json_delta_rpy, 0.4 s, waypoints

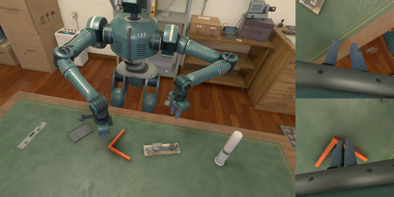R 537 -29 81, -1 0 -100, -88 -48 1, 5. L 370 300 132, -1 0 -100, -77 -64 0, 25. Base. Camera 997 223 796, -73 -9 -68, -17 98 6

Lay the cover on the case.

{"right": {"position": {"x": 0.1, "y": 0.4, "z": -0.1}, "rotation": {"roll": -0.1, "pitch": 0.1, "yaw": -0.1}, "grip": 0.07}, "left": {"position": {"x": 0.2, "y": 0.3, "z": -0.4}, "rotation": {"roll": -0.1, "pitch": -0.2, "yaw": -0.3}}, "base": {"forward": -0.1, "left": -31.8, "turn_left": 0.0}}
